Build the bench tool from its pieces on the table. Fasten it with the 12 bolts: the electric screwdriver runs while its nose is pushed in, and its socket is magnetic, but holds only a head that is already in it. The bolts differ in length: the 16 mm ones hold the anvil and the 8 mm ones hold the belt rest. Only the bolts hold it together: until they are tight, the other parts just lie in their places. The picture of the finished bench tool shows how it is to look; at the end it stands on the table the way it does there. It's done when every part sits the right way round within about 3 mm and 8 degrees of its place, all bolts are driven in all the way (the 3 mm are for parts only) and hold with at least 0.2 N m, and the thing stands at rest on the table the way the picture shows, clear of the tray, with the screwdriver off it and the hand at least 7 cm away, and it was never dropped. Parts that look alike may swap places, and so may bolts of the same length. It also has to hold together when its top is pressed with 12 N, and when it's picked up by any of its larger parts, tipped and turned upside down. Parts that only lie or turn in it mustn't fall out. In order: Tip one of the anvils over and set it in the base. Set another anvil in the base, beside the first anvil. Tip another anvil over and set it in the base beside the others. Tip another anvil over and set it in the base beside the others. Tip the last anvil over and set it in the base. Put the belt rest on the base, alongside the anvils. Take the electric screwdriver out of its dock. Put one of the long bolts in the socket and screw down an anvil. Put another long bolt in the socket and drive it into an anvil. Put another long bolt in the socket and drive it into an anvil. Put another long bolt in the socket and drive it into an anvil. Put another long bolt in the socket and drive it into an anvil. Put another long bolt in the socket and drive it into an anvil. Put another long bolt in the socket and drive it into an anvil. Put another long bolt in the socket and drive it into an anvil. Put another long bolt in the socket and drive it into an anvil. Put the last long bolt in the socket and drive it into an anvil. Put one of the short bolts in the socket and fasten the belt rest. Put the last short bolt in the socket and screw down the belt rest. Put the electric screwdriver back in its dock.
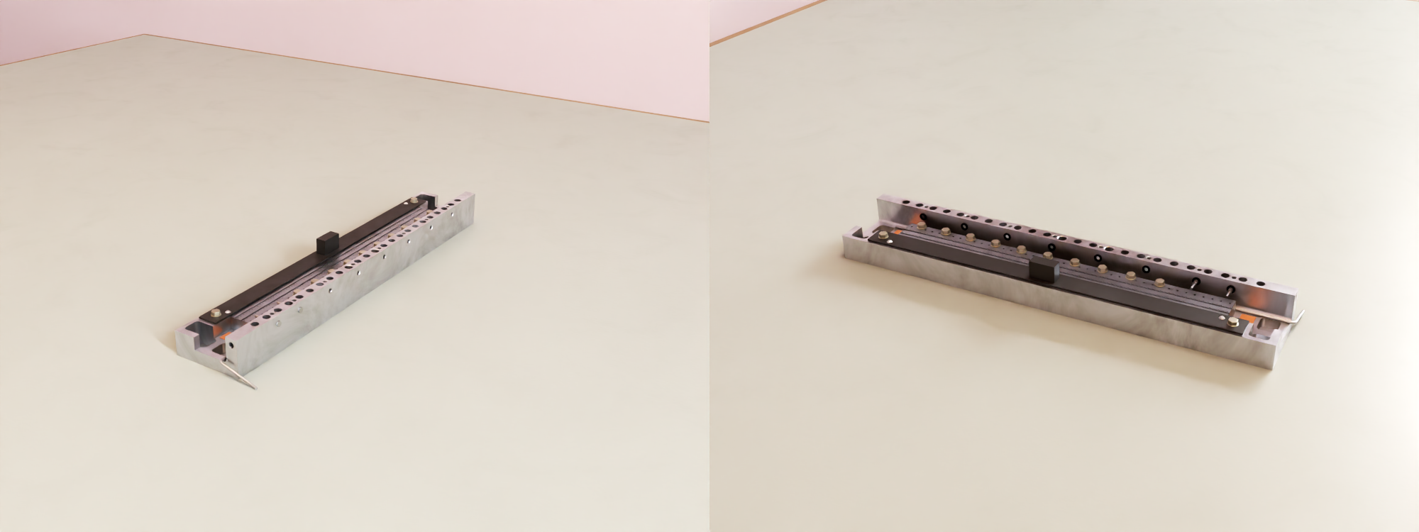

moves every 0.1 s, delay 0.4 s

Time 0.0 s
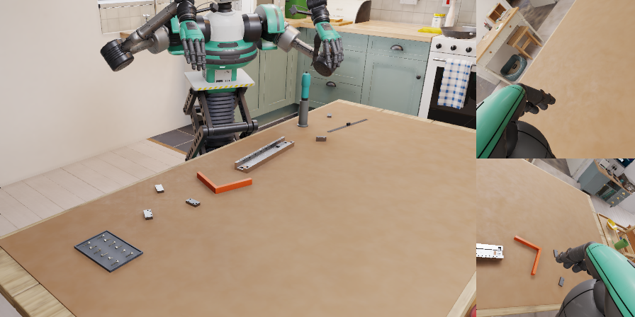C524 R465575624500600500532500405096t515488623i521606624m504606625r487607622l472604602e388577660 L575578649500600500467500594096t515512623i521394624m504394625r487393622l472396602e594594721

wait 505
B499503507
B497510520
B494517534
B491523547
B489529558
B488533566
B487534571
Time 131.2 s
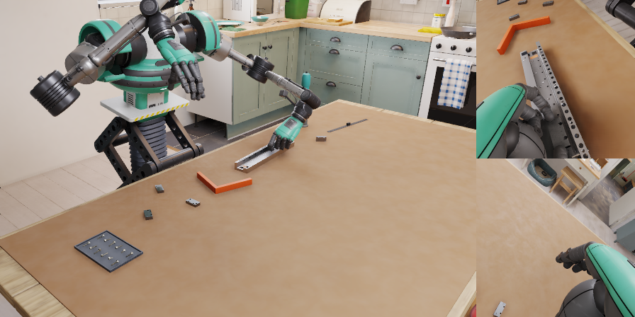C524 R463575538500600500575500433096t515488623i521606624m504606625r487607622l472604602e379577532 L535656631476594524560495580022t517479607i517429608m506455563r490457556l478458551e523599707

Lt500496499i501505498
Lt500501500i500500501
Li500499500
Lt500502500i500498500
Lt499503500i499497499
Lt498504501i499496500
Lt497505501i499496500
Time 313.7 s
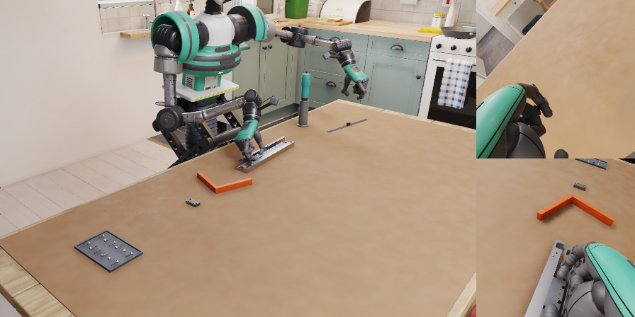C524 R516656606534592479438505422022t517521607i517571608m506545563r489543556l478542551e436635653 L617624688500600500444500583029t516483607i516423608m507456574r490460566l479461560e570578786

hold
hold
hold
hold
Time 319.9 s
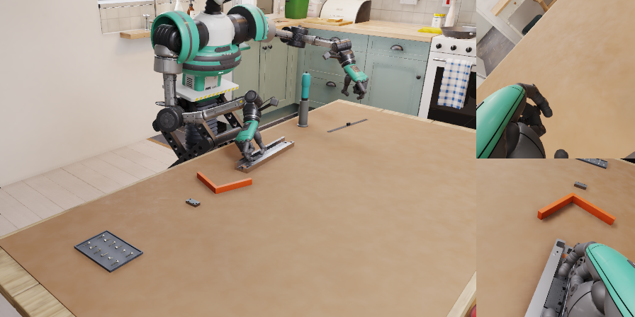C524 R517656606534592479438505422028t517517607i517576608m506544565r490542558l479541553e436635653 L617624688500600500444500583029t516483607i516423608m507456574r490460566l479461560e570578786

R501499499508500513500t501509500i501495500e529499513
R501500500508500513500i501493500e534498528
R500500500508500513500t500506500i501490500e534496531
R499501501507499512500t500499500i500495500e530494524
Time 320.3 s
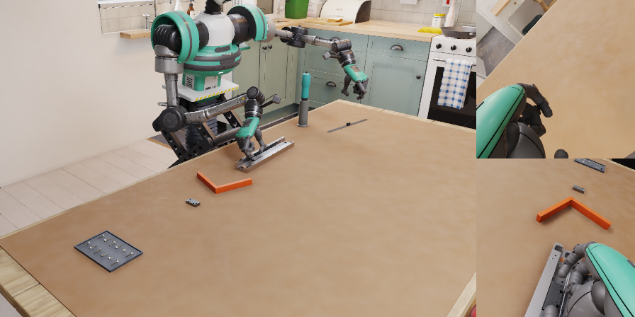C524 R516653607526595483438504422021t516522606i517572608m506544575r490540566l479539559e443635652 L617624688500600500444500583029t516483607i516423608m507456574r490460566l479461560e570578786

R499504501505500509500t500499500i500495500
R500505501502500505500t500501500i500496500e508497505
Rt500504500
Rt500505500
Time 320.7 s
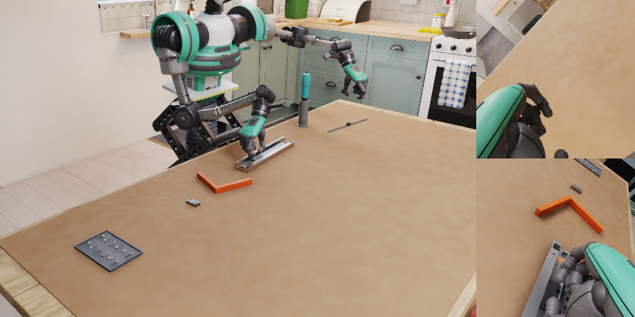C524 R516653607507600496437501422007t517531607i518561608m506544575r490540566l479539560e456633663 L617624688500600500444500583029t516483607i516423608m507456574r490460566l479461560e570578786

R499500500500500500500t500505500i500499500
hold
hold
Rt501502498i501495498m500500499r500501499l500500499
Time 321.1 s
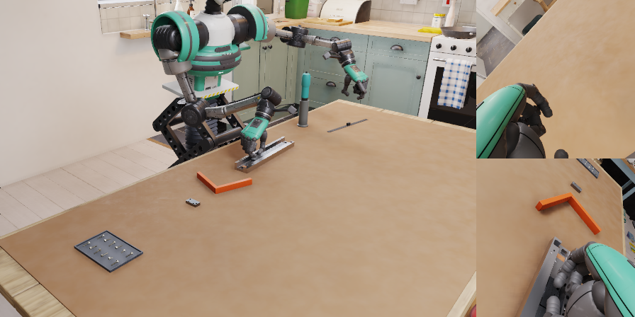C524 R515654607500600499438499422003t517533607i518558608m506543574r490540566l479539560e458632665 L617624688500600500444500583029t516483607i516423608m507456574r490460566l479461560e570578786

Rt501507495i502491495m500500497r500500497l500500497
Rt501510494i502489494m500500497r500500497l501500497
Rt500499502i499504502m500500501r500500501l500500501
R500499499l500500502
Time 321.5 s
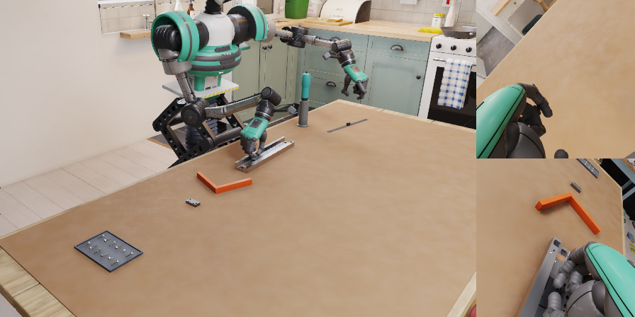C524 R515655607500600499438500422000t517537606i519556608m506543574r490540566l479539560e458632665 L617624688500600500444500583029t516483607i516423608m507456574r490460566l479461560e570578786

R500500499r500500502
R500501499500500501500r500500501l500500501
R500502500
R500502500
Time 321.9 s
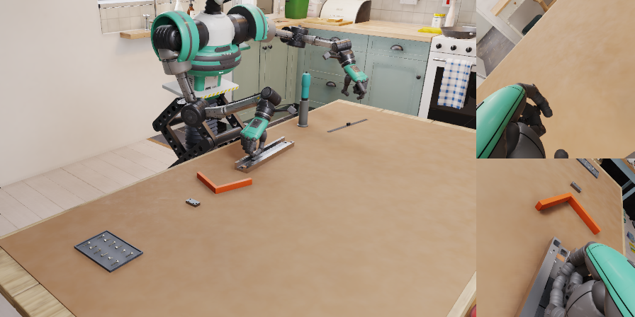C524 R515655607500600499438500422000t518539605i519553606m506543573r490540564l479539558e458632665 L617624688500600500444500583029t516483607i516423608m507456574r490460566l479461560e570578786

R500503501
R500503500e498501497
R500503500
hold
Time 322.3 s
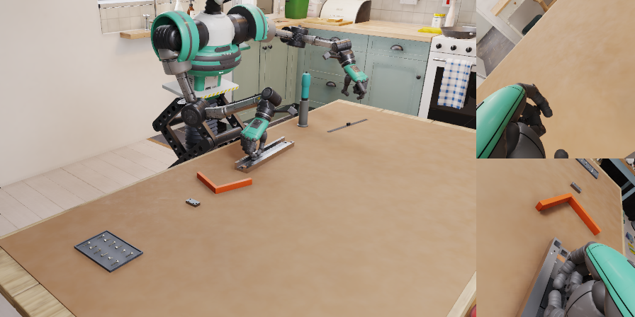C524 R515655607499600499438499422000t518538607i519556608m506543574r490540566l479539560e459632664 L617624688500600500444500583029t516483607i516423608m507456574r490460566l479461560e570578786

R500501500
R500500500
hold
hold
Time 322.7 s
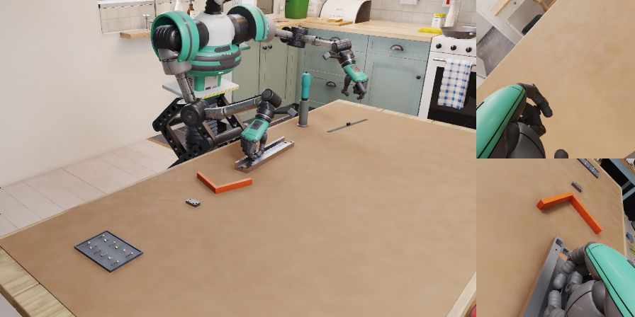C524 R515656607499600499438499422000t518538606i519556608m506543574r490540566l479539560e458632664 L617624688500600500444500583029t516483607i516423608m507456574r490460566l479461560e570578786

hold
hold
Ri500501501
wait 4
Ri499501500
R500501500
hold
hold
hold
R500501500t499499500
hold
hold
hold
Ri499501501
hold
hold
Re507497515
hold
hold
Rt501500500i500500501
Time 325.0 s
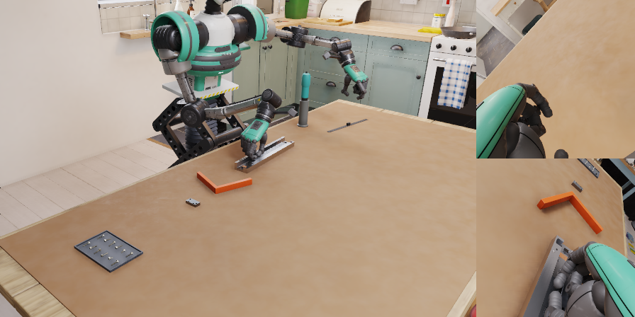C524 R515656607499600499438499422000t517537606i518557608m506543574r490540566l479539560e458632664 L617624688500600500444500583029t516483607i516423608m507456574r490460566l479461560e570578786

Rt500497500i499503501
R500498501t500494501i498508501
R500495501t500498500i499505501e499501494
R500492500t500494501i499508500
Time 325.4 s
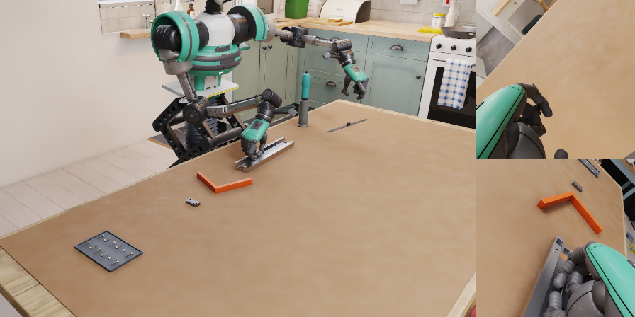C524 R515656607499600499438499422000t517537606i518557608m506543574r490540566l479539560e460632668 L617624688500600500444500583029t516483607i516423608m507456574r490460566l479461560e570578786

R500492500t500491500i499507499
R500494500
hold
hold
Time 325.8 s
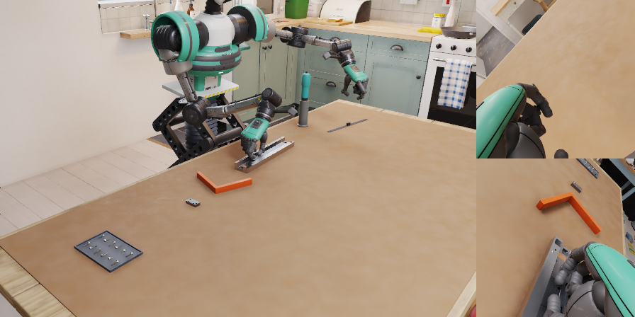C524 R515654607499600499438499422009t517531607i517566608m506543574r490540566l479539560e460632666 L617624688500600500444500583029t516483607i516423608m507456574r490460566l479461560e570578786

hold
hold
hold
hold
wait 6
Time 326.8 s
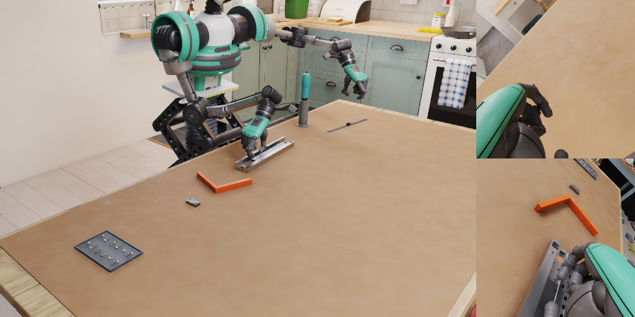C524 R516653607499600499438499422018t517524607i517570608m506543574r490540566l479539560e460632666 L617624688500600500444500583029t516483607i516423608m507456574r490460566l479461560e570578786

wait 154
R499496500499499498500
R497491499497498495500e489503498
R494487496495496492500e480506494
R490484492493494489500e471507489
R487487485495490489500i500501500e463507481
R484494477498486492500e460504475
R481500472500483494500t500499500
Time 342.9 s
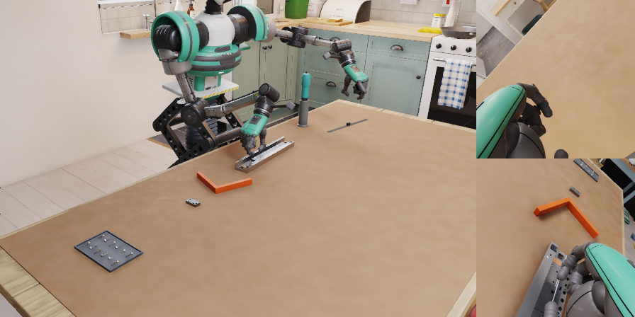C524 R515650606506600495440500420018t517524607i517570608m506543574r490540566l479539560e456633665 L617624688500600500444500583029t516483607i516423608m507456574r490460566l479461560e570578786

R479501470501483495500e457499478
R479501469501483495500t500498500i500501500e457495476
R479501468501483495500t499500500i500500499
R479501469500483494500t499498500i500502500
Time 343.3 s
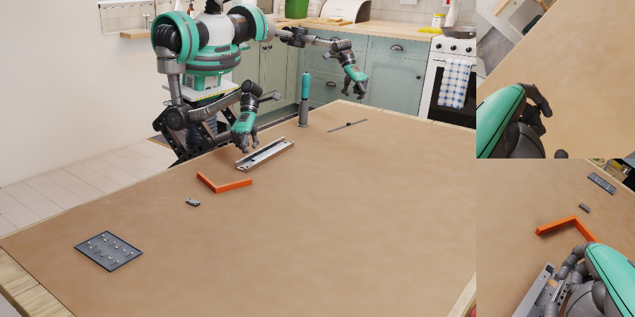C524 R508647596522597495460504408019t517523607i517571608m506543574r490540566l479539560e439635656 L617624688500600500444500583029t516483607i516423608m507456574r490460566l479461560e570578786

R480501470500483494500t500500499i500501500
R480502470500483494500t500498499i500502500
R480503469501483495500t500499500i500501500
R479502469501483495500t500498500i500501500
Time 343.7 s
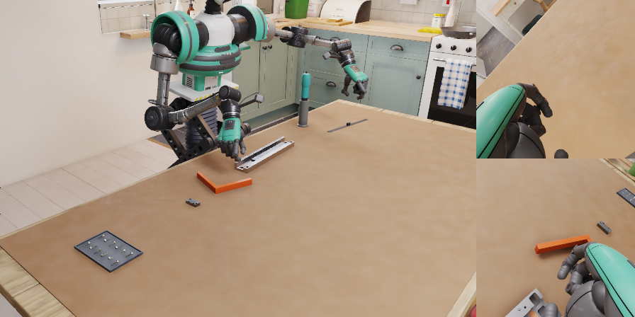C524 R500647584528596501482507402020t517522607i517571607m506543574r490540566l479539560e423633649 L617624688500600500444500583029t516483607i516423608m507456574r490460566l479461560e570578786

R477501470500483494500e476487486
R476502471500484494500t500498500i500501500
R477501470501484495500t500499500
R478500468501483495500t499499500i499502500
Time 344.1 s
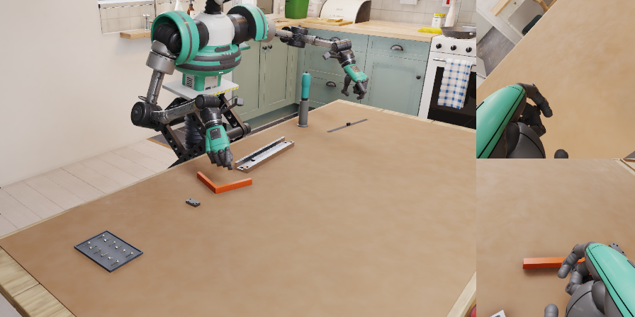C524 R491648570534593512512508401023t517520606i517573607m506543574r490540566l479539560e412628644 L617624688500600500444500583029t516483607i516423608m507456574r490460566l479461560e570578786

R479500468500483494500
R479500469500483494500t500499500
R480501470501483495500i500501500
R481501469501483495500t500498500i500501500
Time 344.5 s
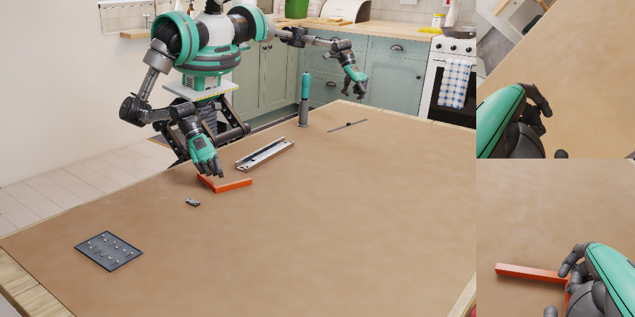C524 R482648559536591521535508407025t517519606i517574607m506543574r490540566l479539560e405622636 L617624688500600500444500583029t516483607i516423608m507456574r490460566l479461560e570578786

R483501468500483495500
R484501468500484495500i500501500
R484503470500485495500t500499500i500501500
R487508478500488496500
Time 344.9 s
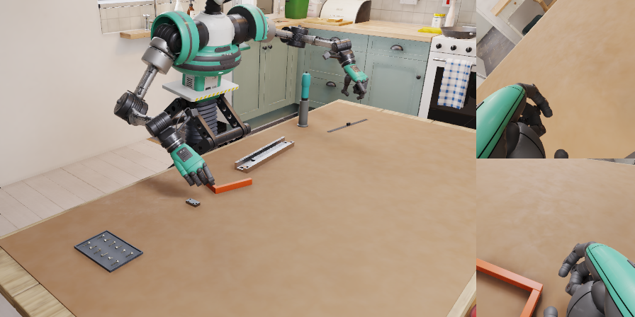C524 R473649544536587534561505421027t516518606i516576607m506543574r490540566l479539560e406616624 L617624688500600500444500583029t516483607i516423608m507456574r490460566l479461560e570578786

R492514489500494498500
R496514496500498500500
hold
hold
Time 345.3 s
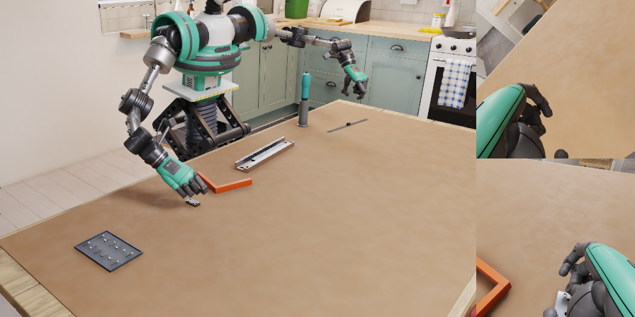C524 R468650533535584541575501434028t516517607i516577607m506543574r490540566l479539560e415607609 L617624688500600500444500583029t516483607i516423608m507456574r490460566l479461560e570578786

hold
hold
hold
hold
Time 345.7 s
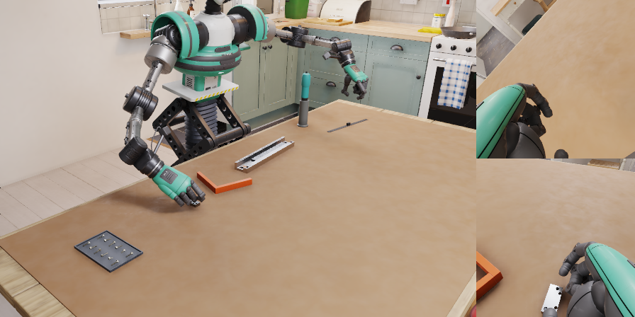C524 R466654532534584542576501435028t516517607i516577607m506543574r490540566l479539560e417606607 L617624688500600500444500583029t516483607i516423608m507456574r490460566l479461560e570578786

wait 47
R500500500
R500502500
R501504500
R501505500
R500505500
R499505501499501500500
R499505501
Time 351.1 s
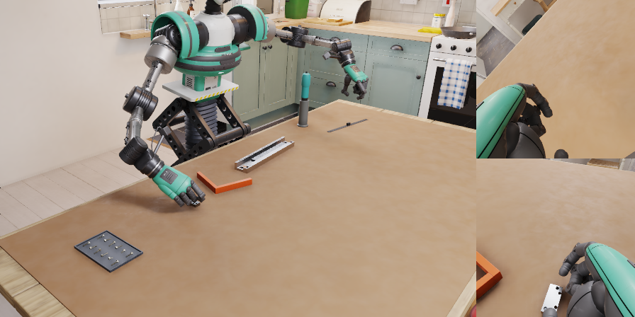C524 R467655532534584542576501435028t516517607i516577607m506543574r490540566l479539560e418606607 L617624688500600500444500583029t516483607i516423608m507456574r490460566l479461560e570578786

R500505501
R500505501
R500505501
R500504501
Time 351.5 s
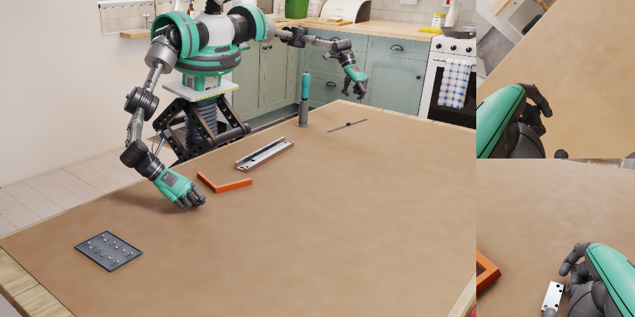C524 R467657533535584541576501435028t516517607i516577607m506543574r490540566l479539560e418607608 L617624688500600500444500583029t516483607i516423608m507456574r490460566l479461560e570578786

R500503501
R500503501
R500503500
R500503500
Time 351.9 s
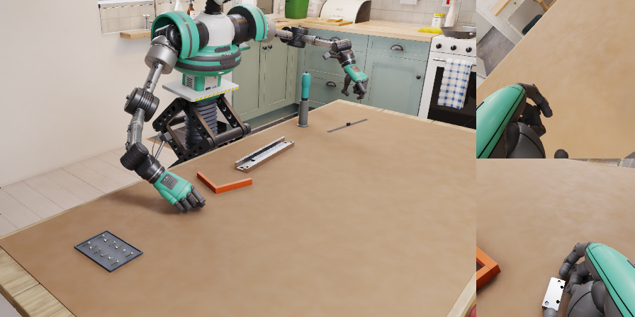C524 R467659533535584541576501435028t516517607i516577607m506543574r490540566l479539560e418608608 L617624688500600500444500583029t516483607i516423608m507456574r490460566l479461560e570578786

R500503500
R500500500
hold
Ri499501500
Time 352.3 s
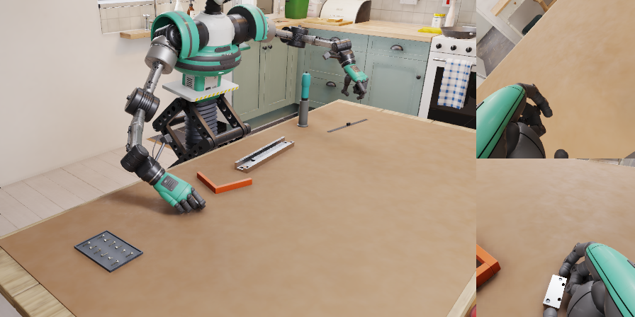C524 R467660533535584541576501435028t516517607i516577607m506543574r490540566l479539560e419608608 L617624688500600500444500583029t516483607i516423608m507456574r490460566l479461560e570578786

hold
Ri499501501
hold
hold
hold
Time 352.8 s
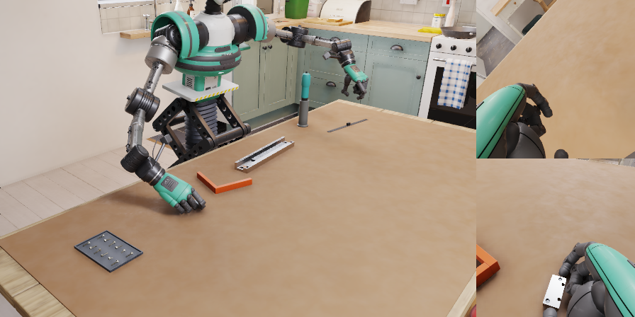C524 R467660533535584541576500435028t517517607i516577608m506543574r490540566l479539560e419608608 L617624688500600500444500583029t516483607i516423608m507456574r490460566l479461560e570578786

hold
Ri499502500
Rt500505500i500495500
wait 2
Rt500498500i501495500
Rt500501499i501497499l500500499
Rt500505498i501494498m500500497r500500497l501500497
Rt500510498i501493497
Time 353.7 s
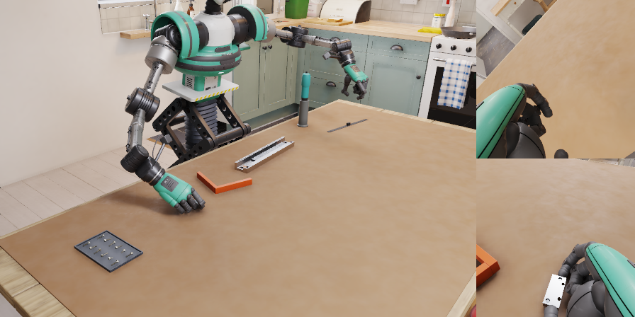C524 R467660533535584541576501435023t516520607i517572608m506543574r490540566l479539560e419608608 L617624688500600500444500583029t516483607i516423608m507456574r490460566l479461560e570578786

Rm500500497r500500497l501501497
Rt500510498i501491497m500500497r500500497l501500497
R500500499t501510497m500500497l500500498
Rm500500497r500500497l500500498
Rm500500497r500501497l500500498
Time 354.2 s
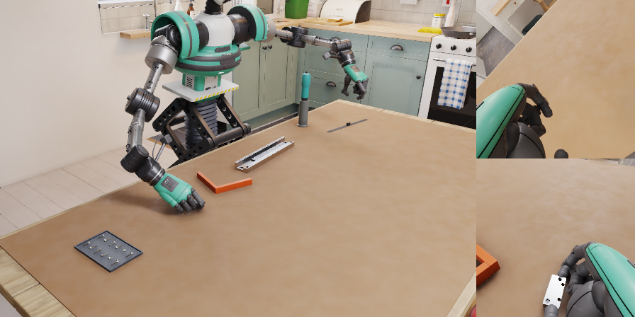C524 R467660533535584541576501435022t516521606i517571607m506544571r490540563l479539556e419608608 L617624688500600500444500583029t516483607i516423608m507456574r490460566l479461560e570578786

Rm500500497l500501498
Rm500500497r500501498l500501498
R500498500497500502500i502490497r500501498
R500497501494500505500m500501498l500501499
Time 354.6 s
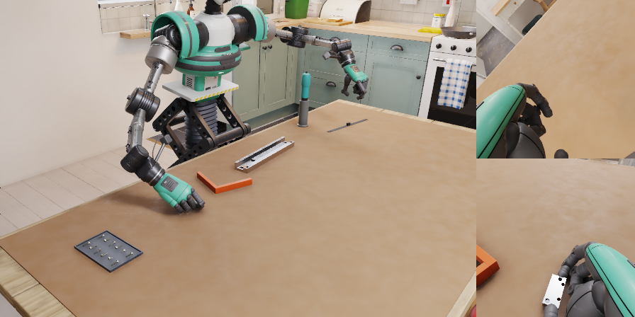C524 R467660533535584541576501435022t517521606i517571607m506544566r490540559l479539553e419608608 L617624688500600500444500583029t516483607i516423608m507456574r490460566l479461560e570578786

R500496501491500508500r500501499
R499496501488500511500m500501499l500501499
R499495501486500512500r500501499
R500495501486500512500
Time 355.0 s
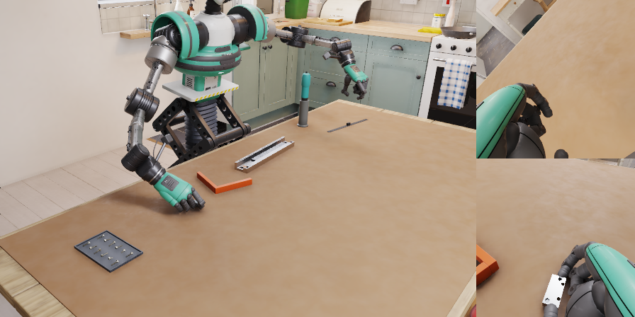C524 R467660533532587537576500435022t517521606i517571608m506544564r490541557l479541552e417609610 L617624688500600500444500583029t516483607i516423608m507456574r490460566l479461560e570578786

R500496501486500512500
R500497501486500512500
R500497501486500512500r499501500
R501497501486500512500
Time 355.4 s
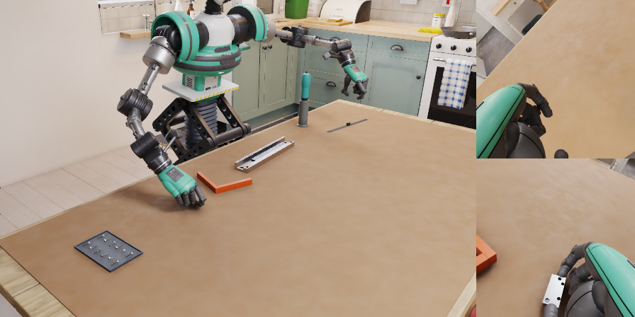C524 R466658532514598516576501434022t517521606i517571608m506545563r490542556l478542551e409611615 L617624688500600500444500583029t516483607i516423608m507456574r490460566l479461560e570578786

R500498501486499512500
R500498500486499512500
R500499501486500512500
R501499501486500512500
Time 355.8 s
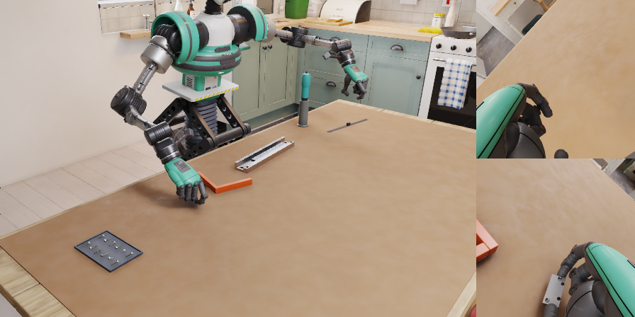C524 R465657532495600495576500434022t517521606i517572608m506545563r490543556l478542551e404610619 L617624688500600500444500583029t516483607i516423608m507456574r490460566l479461560e570578786

R501499501486500512500
R501499500486500512500
R501500500486500512500
R500501500486500512500
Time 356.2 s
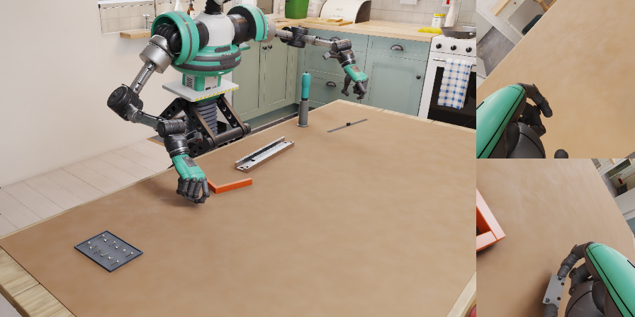C524 R465657531480595477576500435022t517521606i517571608m506545563r490543556l478542551e401611621 L617624688500600500444500583029t516483607i516423608m507456574r490460566l479461560e570578786

R500501501487500512500t500509498
R500501501487500512500
R501501500489500510500
R500501500492500507500
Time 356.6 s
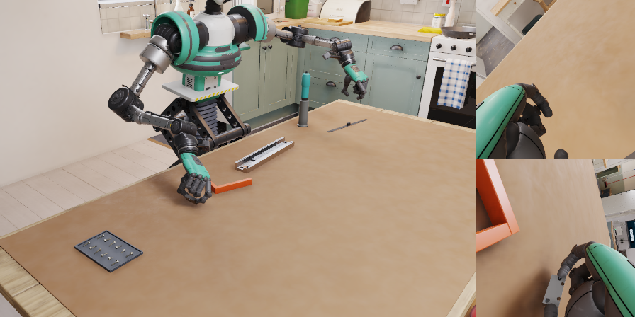C524 R464656530462581456576500435022t517521606i517571608m506545563r490543556l478542551e402613624 L617624688500600500444500583029t516483607i516423608m507456574r490460566l479461560e570578786

R500500501496500504500
hold
hold
hold
